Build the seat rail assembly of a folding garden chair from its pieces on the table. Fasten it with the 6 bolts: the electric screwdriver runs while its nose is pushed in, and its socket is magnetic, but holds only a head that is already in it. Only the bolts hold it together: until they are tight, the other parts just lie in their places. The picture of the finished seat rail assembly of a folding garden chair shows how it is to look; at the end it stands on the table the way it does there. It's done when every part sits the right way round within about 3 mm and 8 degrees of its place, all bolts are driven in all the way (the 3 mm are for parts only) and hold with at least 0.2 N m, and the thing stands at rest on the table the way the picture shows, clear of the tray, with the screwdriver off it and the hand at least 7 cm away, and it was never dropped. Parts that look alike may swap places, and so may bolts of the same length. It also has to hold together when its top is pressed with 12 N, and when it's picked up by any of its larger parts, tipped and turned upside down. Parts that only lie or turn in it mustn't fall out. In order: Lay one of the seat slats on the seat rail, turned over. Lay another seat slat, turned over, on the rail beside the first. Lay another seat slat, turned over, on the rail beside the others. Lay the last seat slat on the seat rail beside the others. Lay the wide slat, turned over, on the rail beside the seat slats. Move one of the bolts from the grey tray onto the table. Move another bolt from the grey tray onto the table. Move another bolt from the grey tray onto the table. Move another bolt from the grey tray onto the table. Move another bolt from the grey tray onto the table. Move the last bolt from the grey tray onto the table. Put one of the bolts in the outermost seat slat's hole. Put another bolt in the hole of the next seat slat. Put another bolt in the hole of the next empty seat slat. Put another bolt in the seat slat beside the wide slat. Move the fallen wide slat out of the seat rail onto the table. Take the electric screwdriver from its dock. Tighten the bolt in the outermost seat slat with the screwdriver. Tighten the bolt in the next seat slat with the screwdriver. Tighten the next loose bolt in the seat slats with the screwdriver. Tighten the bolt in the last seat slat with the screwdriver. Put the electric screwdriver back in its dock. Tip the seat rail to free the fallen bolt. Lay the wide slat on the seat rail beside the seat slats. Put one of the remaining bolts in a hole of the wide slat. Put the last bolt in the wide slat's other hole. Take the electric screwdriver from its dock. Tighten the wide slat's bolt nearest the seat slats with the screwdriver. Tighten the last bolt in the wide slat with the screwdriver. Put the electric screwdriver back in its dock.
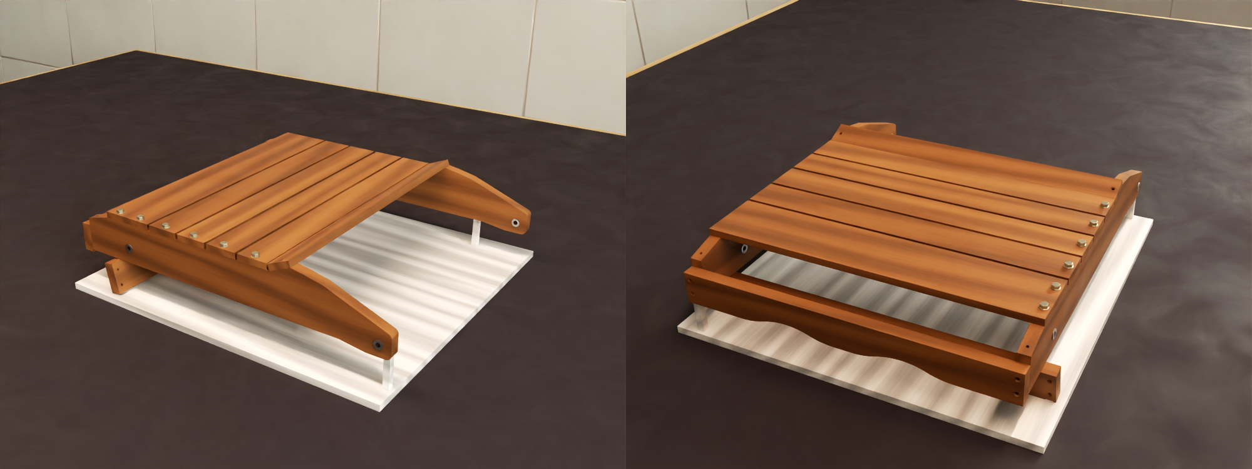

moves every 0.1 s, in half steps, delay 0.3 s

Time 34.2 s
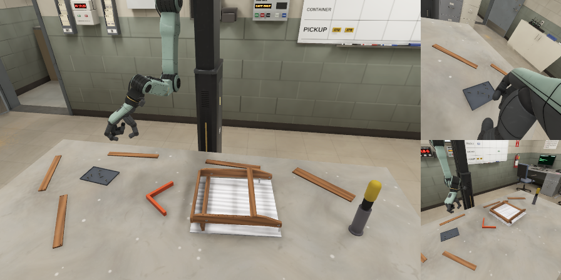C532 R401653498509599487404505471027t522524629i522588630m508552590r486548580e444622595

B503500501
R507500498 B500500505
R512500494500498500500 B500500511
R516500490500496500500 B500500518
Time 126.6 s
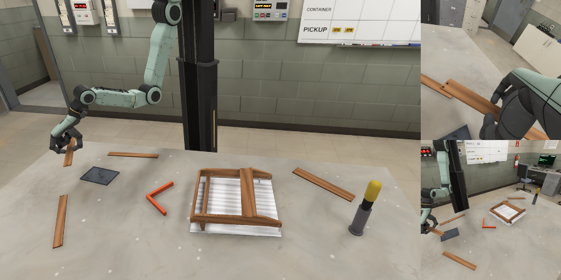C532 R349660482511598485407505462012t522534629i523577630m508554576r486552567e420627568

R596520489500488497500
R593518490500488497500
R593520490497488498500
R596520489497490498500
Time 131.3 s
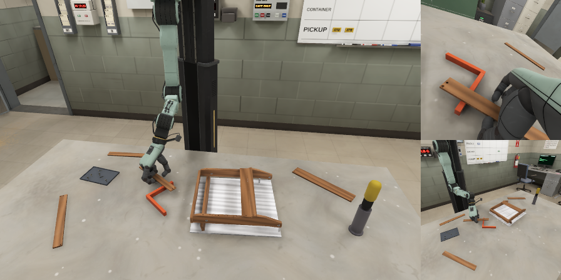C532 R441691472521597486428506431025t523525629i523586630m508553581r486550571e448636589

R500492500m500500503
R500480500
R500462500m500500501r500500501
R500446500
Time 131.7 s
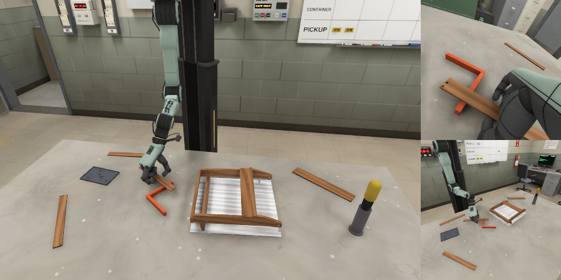C532 R441691472521597486428506431027t523525629i522588630m508552588r486548579e448636589

R500444500
R500450500
R500464500
R500478500
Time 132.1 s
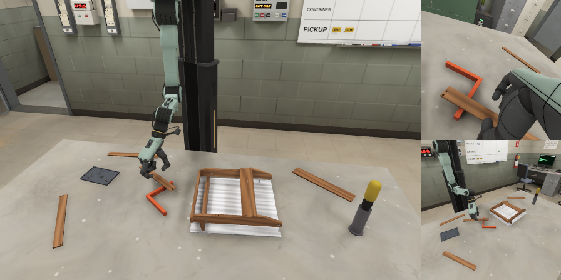C532 R441681472521597486428506431027t523525629i522588630m508553589r486548580e448636589

R500490500
R501496498
hold
hold
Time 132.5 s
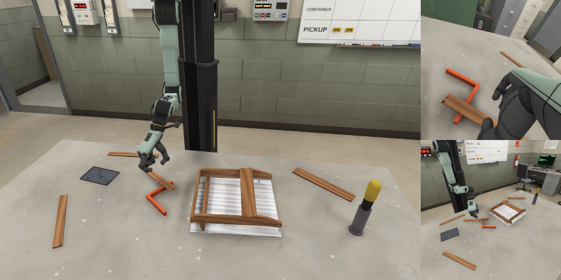C532 R441674472521597486428506431027t523525629i522588630m508553589r486548580e448636588

hold
Rt499499501i499501502
Rt500494510i498509512
Rt500482518i497522518
Rt501470517i498529514
Rt499471508i500521506
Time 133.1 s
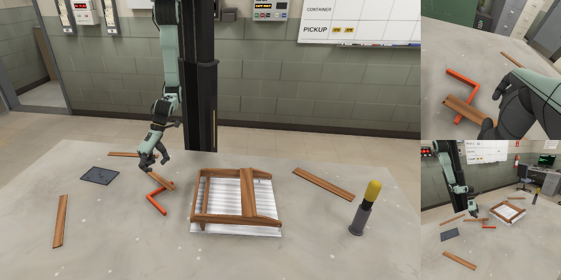C532 R441674472521597486428506431028t522524629i522589632m508553589r486548580e448636587

Rt498483501
Rt497494499i500505499
Rt498497499
Ri500503499
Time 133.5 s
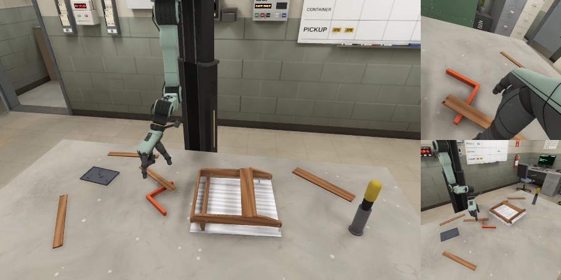C532 R441674472521597486428506431073t522495649i519620649m508553589r486548580e448636587

Rt500505501i500499500
R507500491500500503500t500509501i500495501
R520500478505500507500t500512501i500492501
R541498458510500513500t500511500i500491501
R556498443513500518500t500511500i500490500
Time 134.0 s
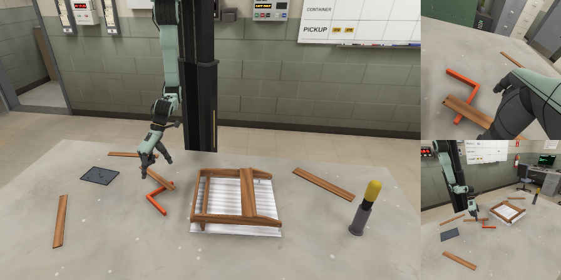C532 R441674472521597486428506431078t520491648i519623649m508553589r486548580e448636587

R557498441515500520500t500511500i500490500
R548498449512500517500t500511500i500490500
R534498463508500512500t500511500i500490500
R521498481505500507500t500511500i500489500
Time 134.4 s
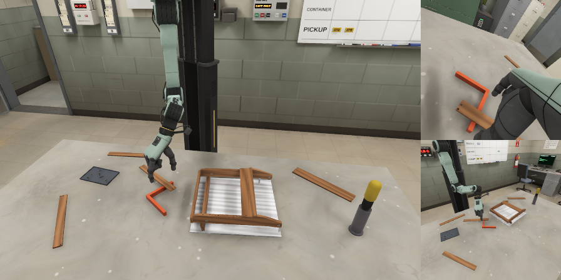C532 R450674462510599494428504431057t520505649i519610650m508552589r486548580e451633575

R509500492t500509500i500489500
R502500497t500502500i500494500
R500500500500498500500t500502500i500495500
Rt500498500i500499500
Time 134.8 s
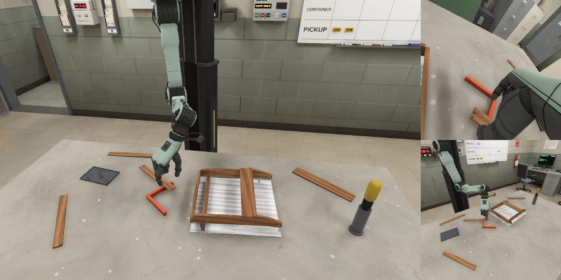C532 R457674456502600500427502431036t520519649i520597650m508552589r486548580e457628562

R500500500t500507499i501492499m500500499r500500499
Rt501519497i502481497m500500496r500500497
Rt502531493i504470493r500500496
Rt500495501i499506501m499500502r500500501
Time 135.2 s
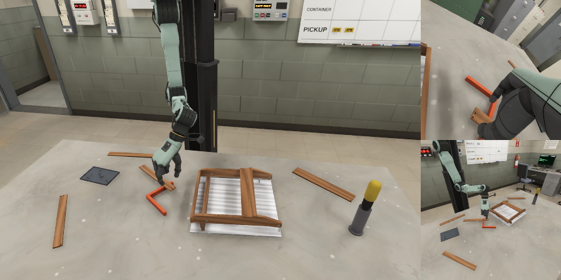C532 R457674456502600500428502431032t520521649i520591650m508552589r486548580e457628562

Rt499484503m499500503
hold
Rm500500501
hold
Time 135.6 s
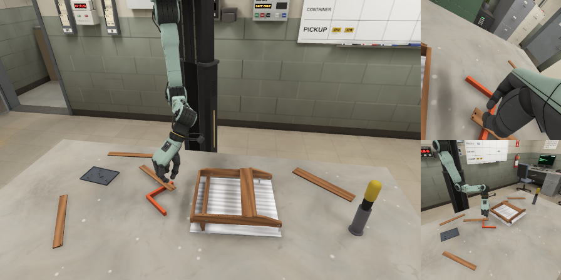C532 R457674455502600500428502431010t520536647i521577648m508552588r486548578e457628561

hold
R500502500
R500514500500502500500
R500526500
R500534500
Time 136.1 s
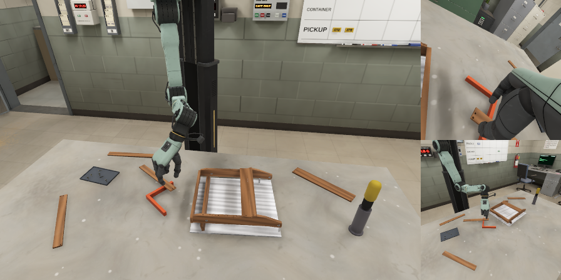C532 R457674455502600500428502431028t519523649i520589650m508552589r486548579e457628561

R500534500
R500528500
R500520500
R500514500
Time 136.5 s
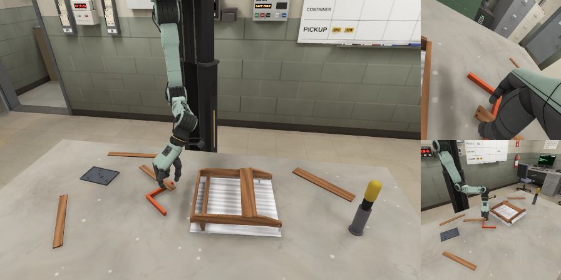C532 R457680455502600501427502432028t519523649i520589650m508552589r486548579e457628562

R500512500
hold
R500502500
hold
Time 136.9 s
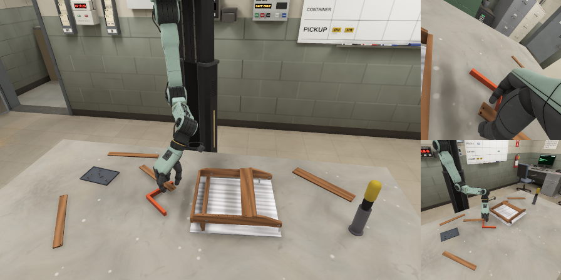C532 R457684455502600500427502432028t519523649i520589650m508552589r486548579e457628562

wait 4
Rt500501500
Rt500505500i500497500
Rt500506500i500496500
Rt500505500i500496500
Rt500504500i500496500
Rt500504500i500496500
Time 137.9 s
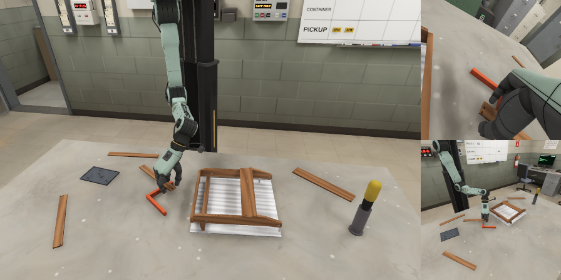C532 R457685455502600500427502431026t519525649i520588650m508552589r486548579e457628562

Rt500504500i500496500
Rt500504500i500495500
Rt500504500i500495500
Rt500504500i501495500
